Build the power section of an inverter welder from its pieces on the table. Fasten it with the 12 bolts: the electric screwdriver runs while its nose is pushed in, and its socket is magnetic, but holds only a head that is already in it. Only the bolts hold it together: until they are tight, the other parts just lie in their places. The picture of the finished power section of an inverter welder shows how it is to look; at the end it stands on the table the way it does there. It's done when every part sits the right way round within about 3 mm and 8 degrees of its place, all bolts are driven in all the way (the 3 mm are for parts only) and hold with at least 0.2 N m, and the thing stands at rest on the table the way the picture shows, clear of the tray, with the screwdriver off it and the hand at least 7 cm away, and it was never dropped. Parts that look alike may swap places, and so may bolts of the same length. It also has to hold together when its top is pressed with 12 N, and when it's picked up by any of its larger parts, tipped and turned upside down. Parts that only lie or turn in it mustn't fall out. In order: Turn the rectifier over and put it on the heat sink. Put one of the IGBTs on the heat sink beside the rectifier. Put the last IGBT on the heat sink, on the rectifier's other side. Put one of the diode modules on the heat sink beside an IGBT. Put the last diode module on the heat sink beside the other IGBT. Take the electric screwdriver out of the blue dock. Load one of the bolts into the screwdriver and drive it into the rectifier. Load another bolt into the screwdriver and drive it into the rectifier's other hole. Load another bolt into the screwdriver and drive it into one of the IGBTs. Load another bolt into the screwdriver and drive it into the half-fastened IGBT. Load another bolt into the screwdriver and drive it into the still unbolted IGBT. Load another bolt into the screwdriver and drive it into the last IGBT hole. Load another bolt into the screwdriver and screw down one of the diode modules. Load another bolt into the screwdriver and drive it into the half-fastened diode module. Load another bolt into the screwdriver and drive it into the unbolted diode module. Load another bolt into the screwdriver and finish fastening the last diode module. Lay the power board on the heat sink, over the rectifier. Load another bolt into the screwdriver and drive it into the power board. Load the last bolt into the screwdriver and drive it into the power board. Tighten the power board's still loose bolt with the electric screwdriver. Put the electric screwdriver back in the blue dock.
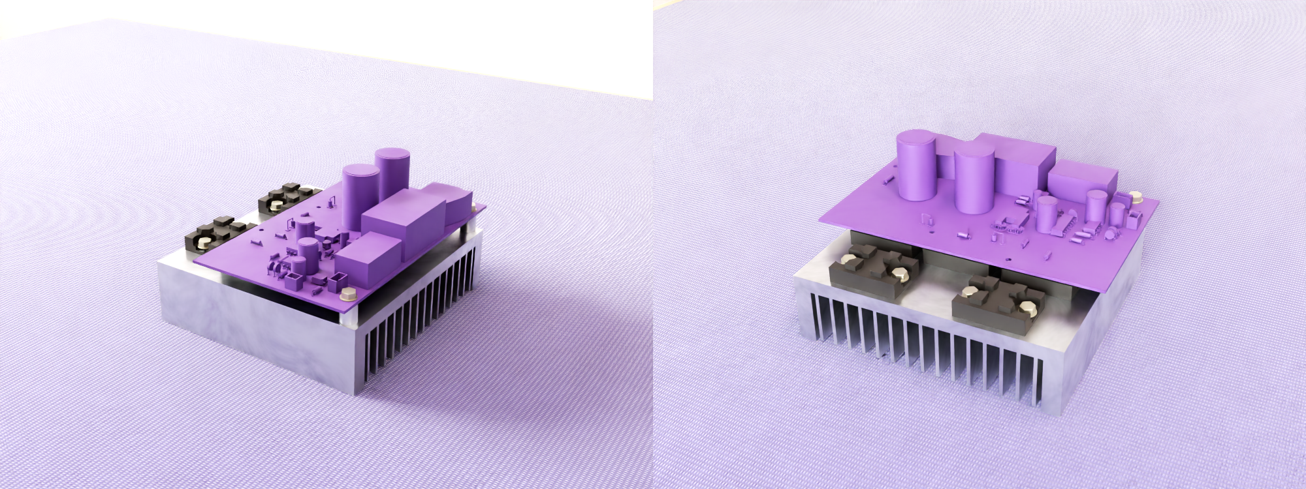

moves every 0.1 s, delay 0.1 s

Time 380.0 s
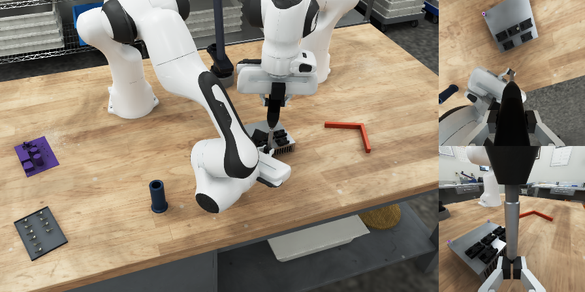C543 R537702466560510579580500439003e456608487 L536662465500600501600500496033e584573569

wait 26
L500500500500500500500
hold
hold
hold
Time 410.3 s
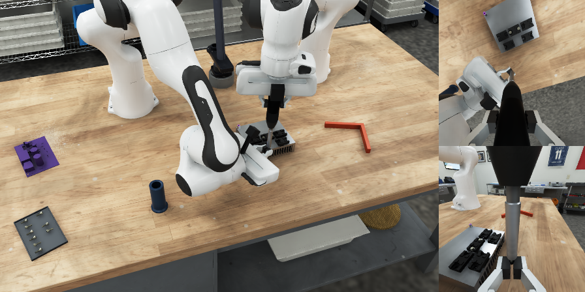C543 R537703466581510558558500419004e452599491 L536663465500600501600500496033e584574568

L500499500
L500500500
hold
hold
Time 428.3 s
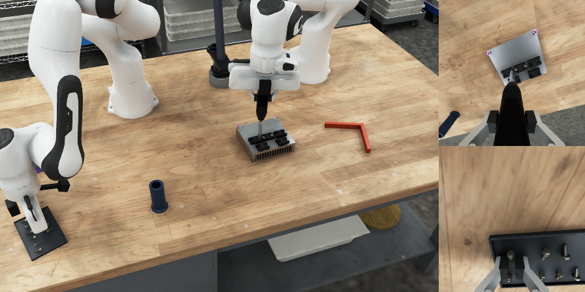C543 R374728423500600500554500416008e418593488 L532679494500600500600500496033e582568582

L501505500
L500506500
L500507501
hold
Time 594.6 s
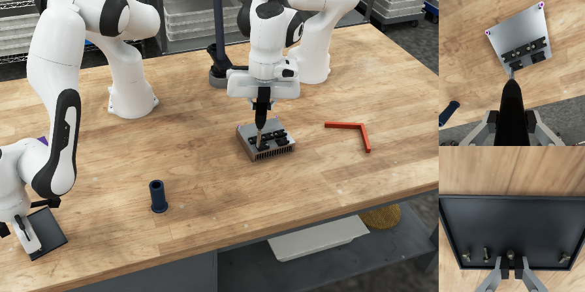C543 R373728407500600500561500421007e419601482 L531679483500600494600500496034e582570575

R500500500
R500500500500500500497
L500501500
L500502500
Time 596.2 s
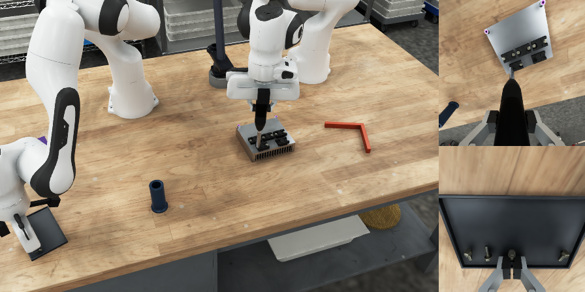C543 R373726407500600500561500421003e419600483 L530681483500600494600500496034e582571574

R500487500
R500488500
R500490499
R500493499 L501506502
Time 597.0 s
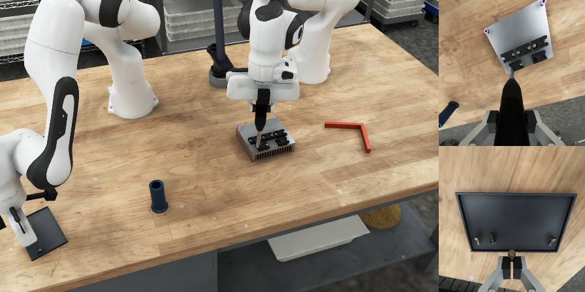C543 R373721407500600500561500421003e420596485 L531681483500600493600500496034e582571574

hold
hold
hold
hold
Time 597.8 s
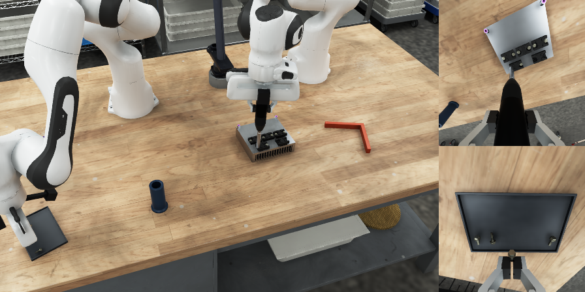C543 R373721407500600500561500421003e420596485 L531681483500600493600500496034e582571574

hold
L500504501502500500500
hold
hold
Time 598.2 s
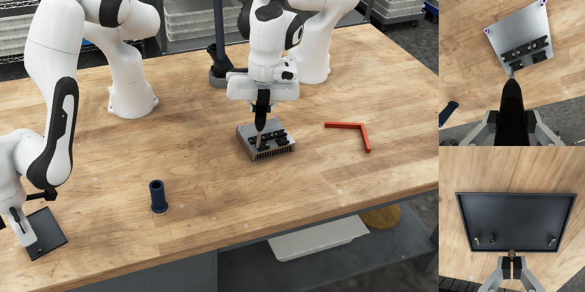C543 R373721407500600500561500421003e420596485 L530681483500600493600500496034e582571574

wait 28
R503498501 L501503502
R507495503501500498500 L501502502
R514490505502501496500 L500500502
R521485507502502495500 L500497502
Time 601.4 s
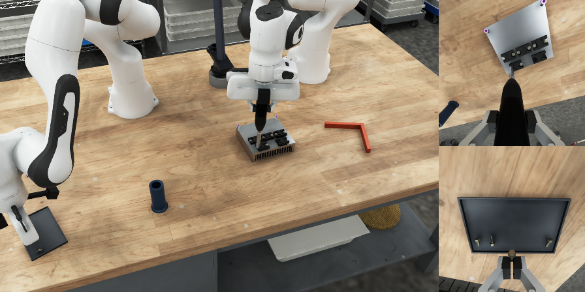C543 R375719408503600501561499421003e420594487 L531681483500600493600500496034e582570575

R532481510503502493500 L500491502
R539478514504502490500 L500485501
R545479517504502488500 L500479498
R548482518505503488500 L502478494
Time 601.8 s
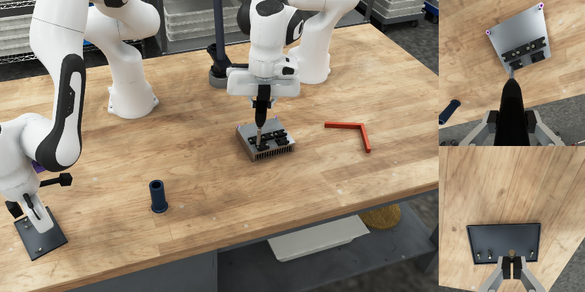C543 R391710414515599504558495418003e422586495 L531676483500600494600500496034e582569577

R550485518505503487500 L503475489
R550487517506503487500 L505473484
R550488517506503487500 L506471480
R552490518506502487500 L508471477
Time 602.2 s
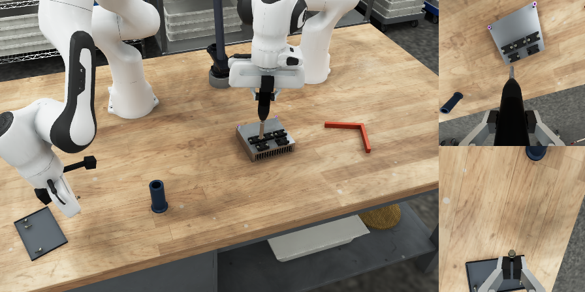C543 R411705421532594511553491415003e423580502 L532665477500600494600500496034e583569578

R552490518505502487500 L508473477
R553491518506502487500 L508477478
R553492517506503487500 L506483482
R552495516506503487500 L505490486499500500500
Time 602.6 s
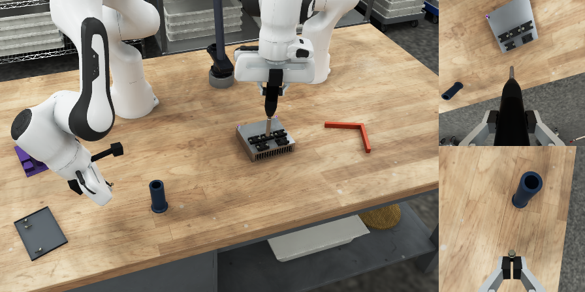C543 R433701428549586516548489413003e425576507 L536655468500600494600500496034e584570575

R550496516506502487500 L503497491
R550496517506502487500 L501502494
R550495518506502488500 L500504497
R549495518506502488500 L500504499
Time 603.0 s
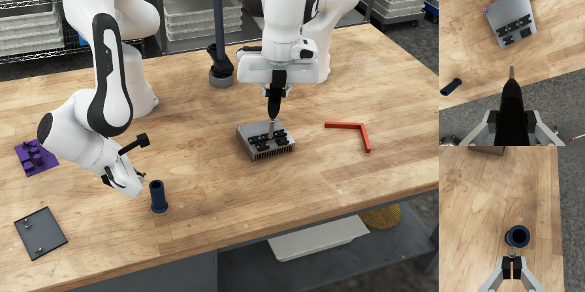C543 R451699435562576520543489410003e427576508 L536656466500600494600500496034e584571574

R548495518506502487500
R548496519506502487500
R549496519507502487500e511502499
R549495519507502488500
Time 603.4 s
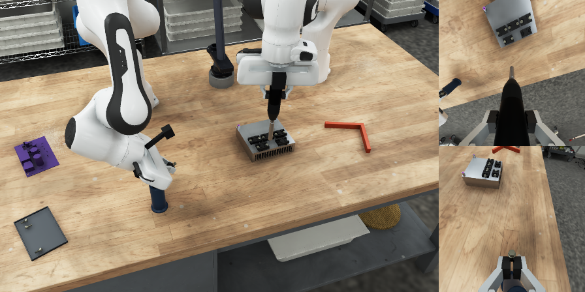C543 R471697442574562524539489408003e429575509 L536656465500600494600500496034e584571573

R549495517507502488500
R550494515507502488500
R550496515507501488500
R551498517506501487500
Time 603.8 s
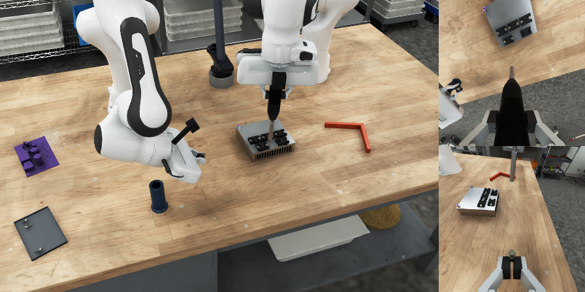C543 R495695450585544528534493406003e435577508 L536656465500600494600500496034e584571573

R551502518506502487500
R552504517507502488500
R550506516507501488500
R549509516507501488500
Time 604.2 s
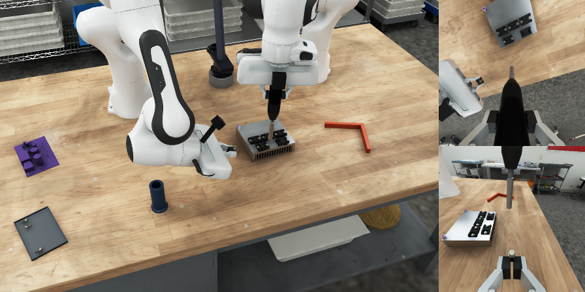C543 R513696457591529530532496405003e440581504 L536656465500600494600500496034e584571573

R544512516506501490500
R539513515505501492500
R531511511504501493500
R525508509503501495500
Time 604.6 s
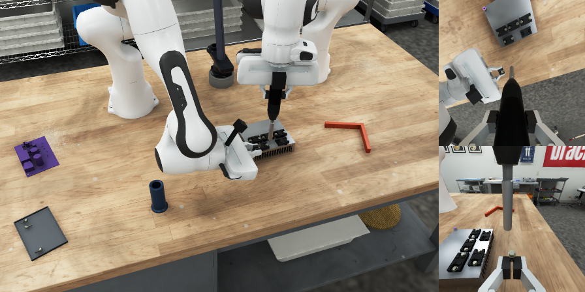C543 R532700464594512531531500405003e448591496 L536656465500600494600500496034e584571573

R517505506
R510502504
R504501501
hold
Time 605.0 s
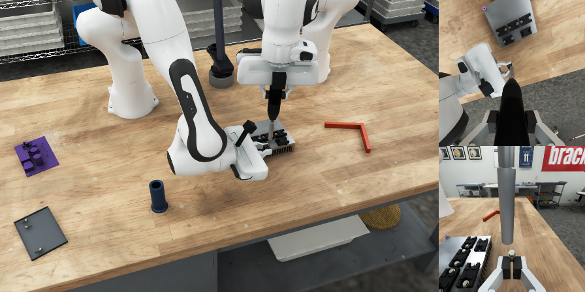C543 R537702465595510530531500405003e450593495 L536656465500600494600500496034e584571573

hold
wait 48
L500500500
L501502499
L501504497
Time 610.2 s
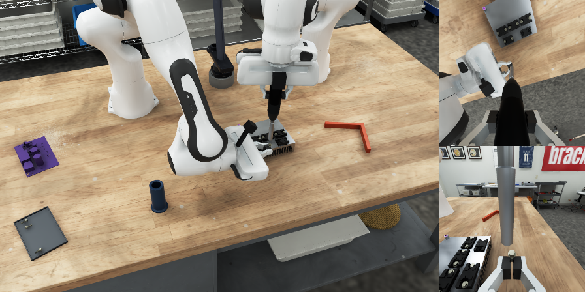C543 R537702465595510530531500405003e450593495 L537657465500600494600500496034e584571573

L501506496
L500506497
L500506498
L500505499
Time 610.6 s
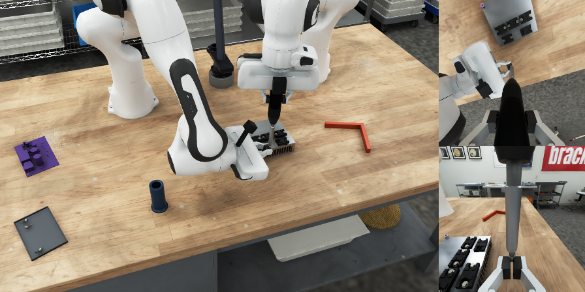C543 R537702465595510530531500405003e450593495 L537660464500600494600500496034e584572571

L500506500
L500505500
L500507500
L500507500
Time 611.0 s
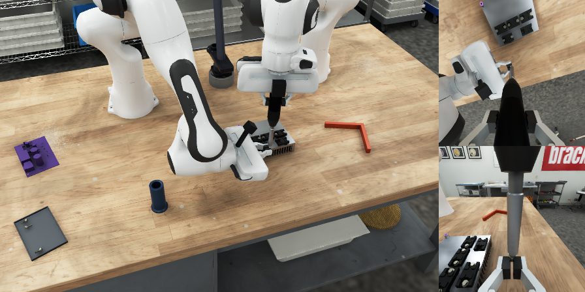C543 R537702465595511530530500405003e450593495 L537661464500600494600500496034e584572570

L500507501
L500507501
R500498500500500499500 L500506501
R500498500
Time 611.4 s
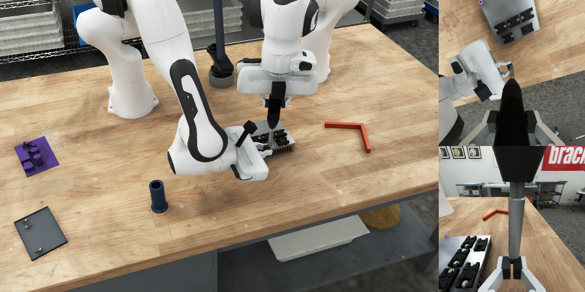C543 R537702465595511530530500405003e450593495 L537662464500600493600500496034e584572570

L501505501
hold
L501503500
L501502501
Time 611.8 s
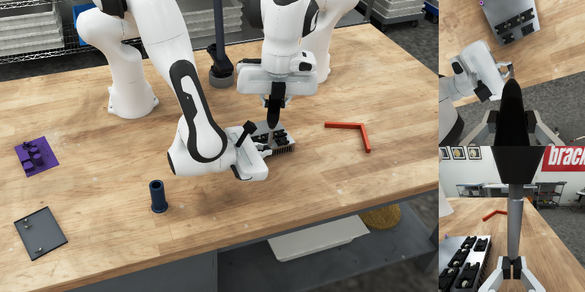C543 R537702465595510530530500405003e450593495 L536662464499600494600500496034e584572570

L500500500
R500498500500499500507 L499499500
hold
R500500500500500500500
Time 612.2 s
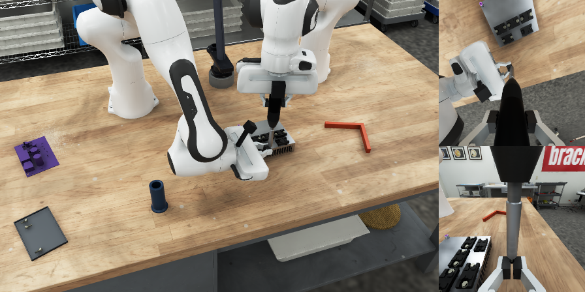C543 R537702465595510531531500405003e450593495 L537662464500600494600499496034e584572570

hold
hold
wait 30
R501499500500500500515
R501499500500500500513
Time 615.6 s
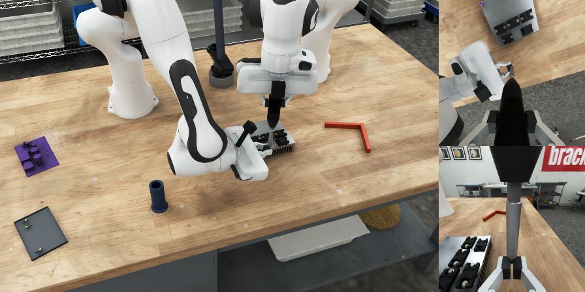C543 R537702465595510531531500405003e450593495 L537662464500600494600499496034e584572570

hold
R500500501
hold
R498501500
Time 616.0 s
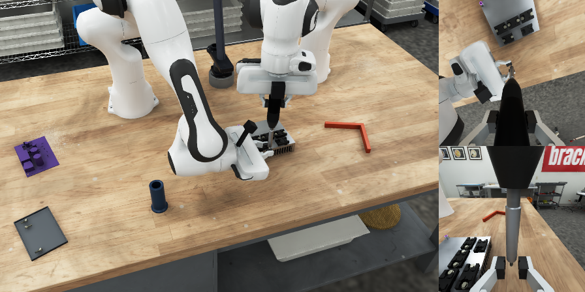C543 R537702466595510531531500405016e450593495 L536662464500600494600500496034e584572570

R497500499 L500497500
R493499498 L500494501
R488499497499500501500 L501492501
R482498493498500503500 L503492505
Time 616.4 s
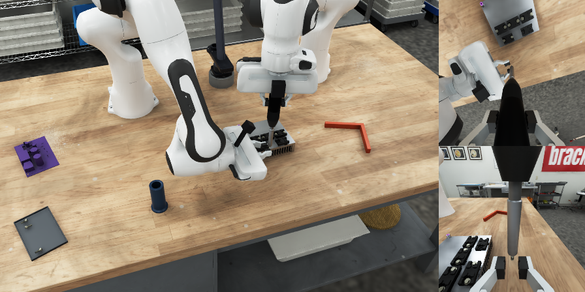C543 R534701465595510531531500405016e448592495 L537661464500600493600500496034e584572571

R477497491498500506500 L506495510
R473495488497501509500 L511498518
R469494486495501512497 L517502524499500500500
R466494484494500514507 L520506530
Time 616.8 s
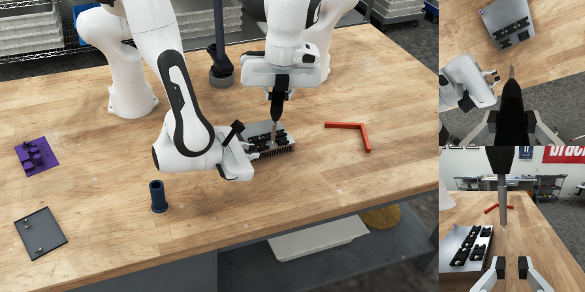C543 R523700460593523529530499404016e444586500 L541660471500600493600500496034e585569578

R464494483493500517500 L522510534
R462496482493501518497 L522512535
R461496480492501518500 L521514534
R457498480492500519500 L517515529500500499500
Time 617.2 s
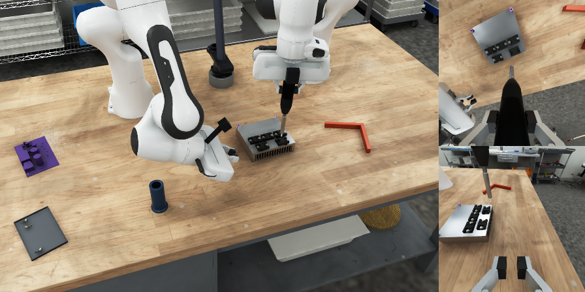C543 R507698453585547524529496404012e440579508 L550665485499600492600500496034e585565591

R455497480491500519500 L514515522
R454498480491500519500 L509515514500500500500
R454499479491499518500 L504515508
R453499478492499517500 L501513504
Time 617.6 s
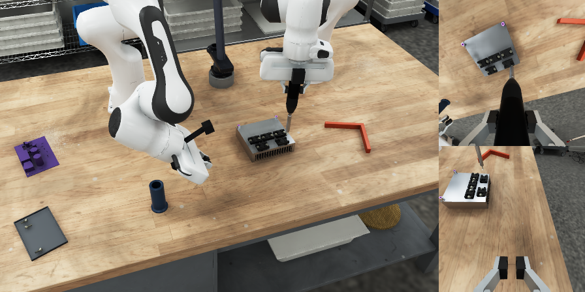C543 R489697444570570517531492405010e436574514 L554672492499600492600500496034e586565595

R452501478492499517500 L500510501
R453501478492499516503 L500506500
R452501479492499515500 L500504500
R452501478493498514500
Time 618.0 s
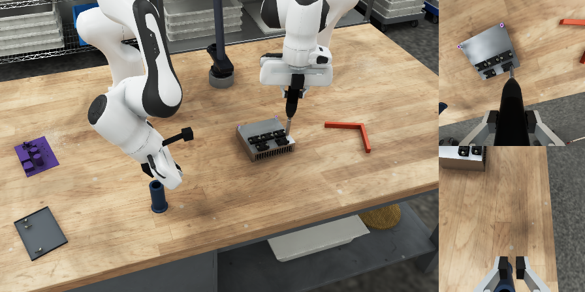C543 R468697435552585509534489407011e433573515 L554675492500600492600500496034e586565593

R453503477493498513497
R454505477493498513497
R453506478494497512500
R454506478494497511500
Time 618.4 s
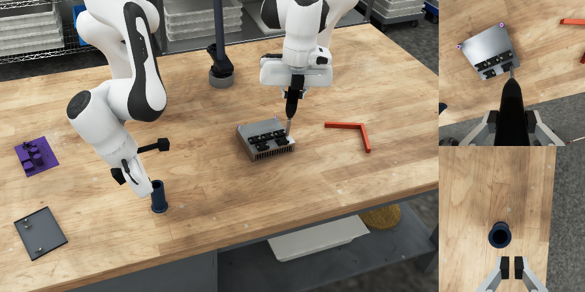C543 R449698425537593502540486409010e431574513 L554676492500600492600500496034e586565593

R454506478494497510500
R455506479495496509500e501508487
R454508479495496509500
R455510479496496508500
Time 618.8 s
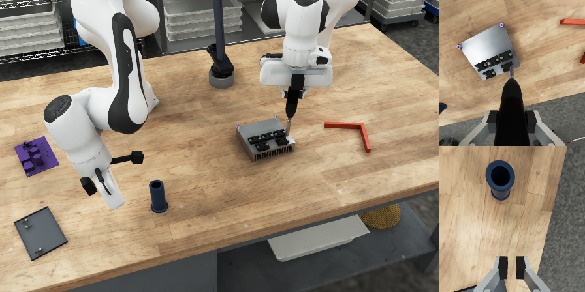C543 R430701416524597497547485413010e430577508 L554676492500600492600500496034e586565593

R456512480496496507503 L500499499
R456513480496496507500
R456513480496495506497
R455513480497495505500
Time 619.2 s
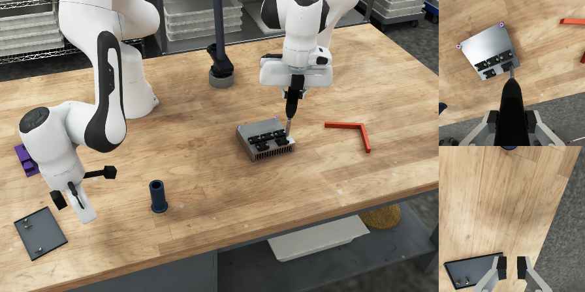C543 R412706408515599493554486417013e428582499 L554676492500600492600500496034e586565593

R455514481497495505500
R456515481497494504500
R458517480498494503500
R462518481498495502500
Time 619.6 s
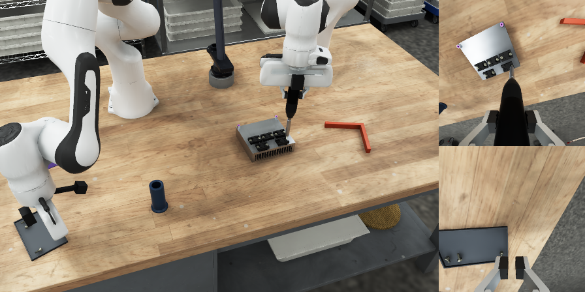C543 R395711401511599491561486422009e425588493 L554676492500600492600500496034e586565593

R469519484499496502500
R478517489499497501500
R487515493
R493511497499499500500
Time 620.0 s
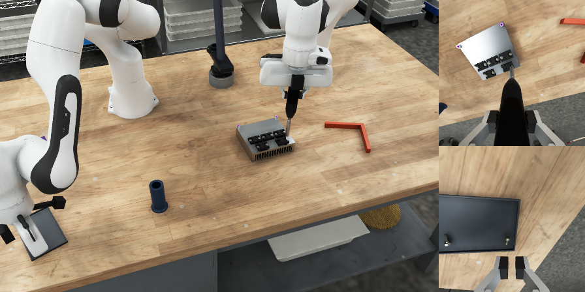C543 R384719395510599491566487426009e419597485 L554676492500600492600500496034e586565593

R497508499
R499504500
hold
hold
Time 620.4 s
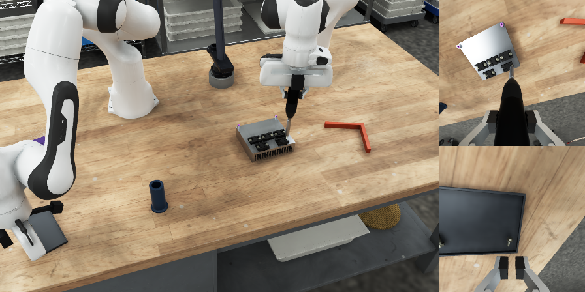C543 R382721394510599491566487426009e418600483 L554676492500600492600500496034e586565593

hold
hold
hold
hold
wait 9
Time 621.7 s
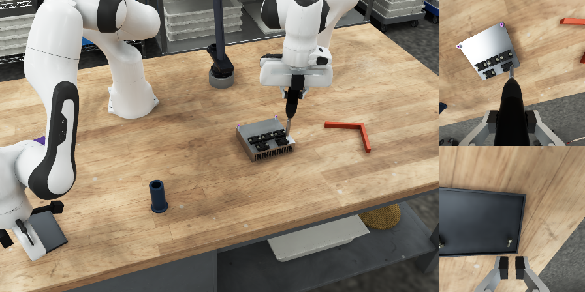C543 R382721394510599491566487426009e418600483 L554676492500600492600500496034e586565593

hold
hold
hold
hold
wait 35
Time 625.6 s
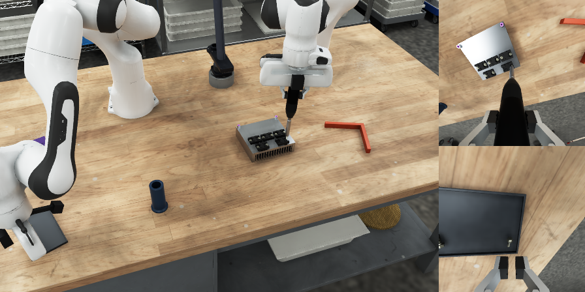C543 R382721394510599491566487426009e418600483 L554676492500600492600500496034e586565593

hold
hold
hold
hold
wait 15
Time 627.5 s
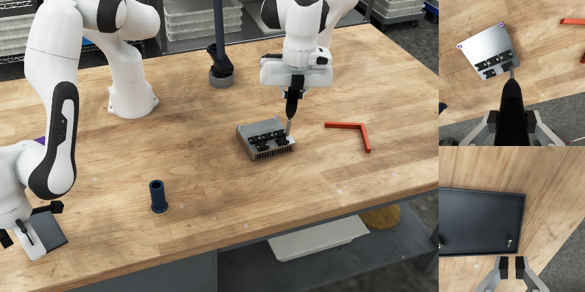C543 R382721394510599491566487426009e418600483 L554676492500600492600500496034e586565593

hold
hold
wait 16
R500501500500502500500
R500503500499505500500 L500500500
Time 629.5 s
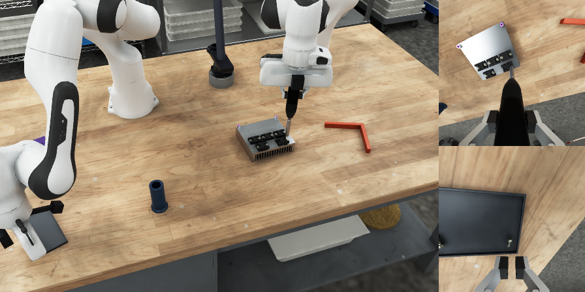C543 R382721394510599490566487426009e418600483 L554676492500600492600500496034e586565593

R500507501499509500500 L500501500
R499510501500512500500 L500502500
R499512501500512500500 L500502500
R499510501500508501500 L500503500
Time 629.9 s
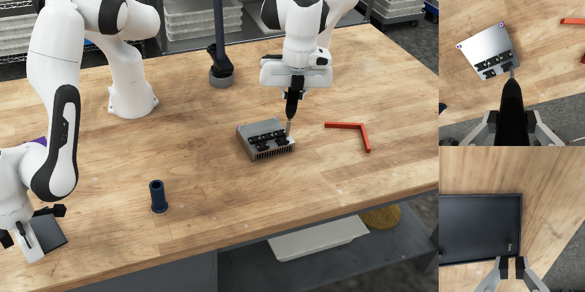C543 R382724395509599489557486419009e418601482 L554676492500600492600500496034e586565592

R499507501 L501503500
R500504500500501500500 L501502500
L500502500
L499502500
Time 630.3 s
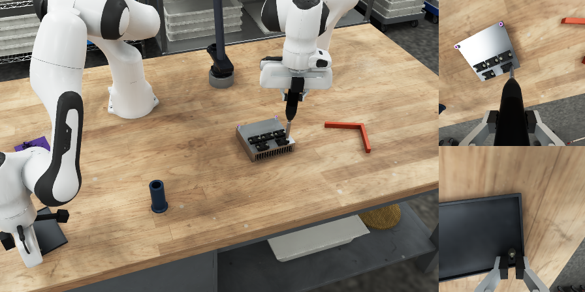C543 R382727395507599488551486415009e419603481 L554678492499600492600500496034e586565591

R500500500 L500503500
R499500501 L500502500
R499501501
R498501502502499501500
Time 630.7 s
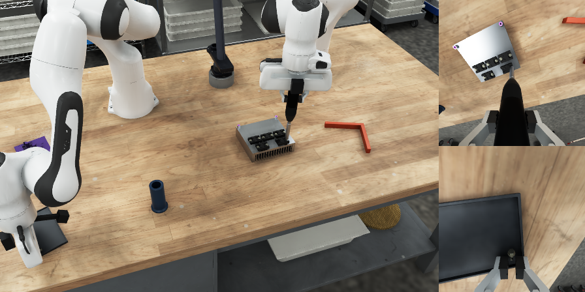C543 R382727395507599488551486415009e419603481 L554679492499600492600500496034e586565590

R499501502504499503500
R499501502506499504500
R500502501507498504500
R499501501506498504500
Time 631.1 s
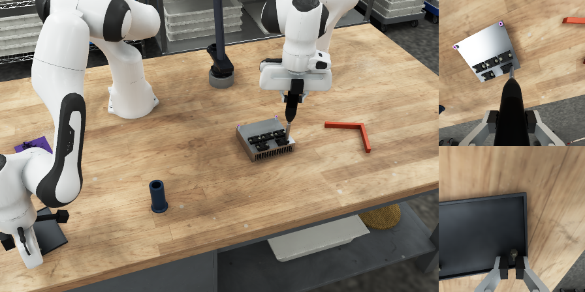C543 R381728396504600493552492415009e421604480 L554679492500600492600500496034e586565590

R500500501504499503500
R500500501502500502500
hold
R500501500
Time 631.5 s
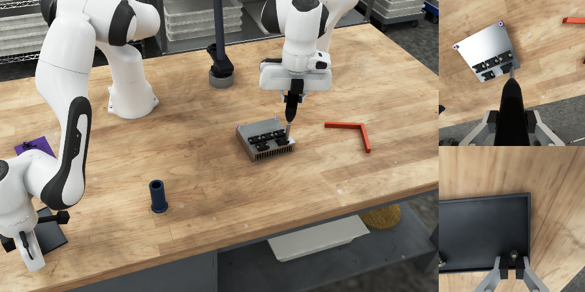C543 R381728396500600500553500415009e424606479 L554679492500600492600500496034e586565590

hold
hold
R500500500500500500497 L500500500
L500501500
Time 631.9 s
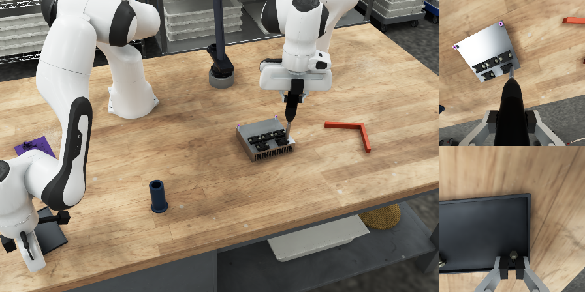C543 R381728396500600500553500415009e424606479 L554679492500600492600500496034e586565590

L500502500
R500500500500500500497 L500505501
L500507501
L500507501
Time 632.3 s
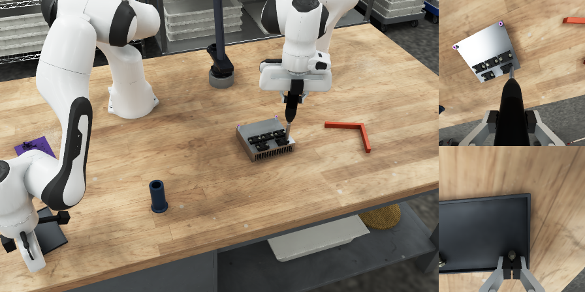C543 R381728396500600500553500415002e424606479 L554680492500600492600500496034e586566590

hold
L500505501
R500500500500500500507
L500505501
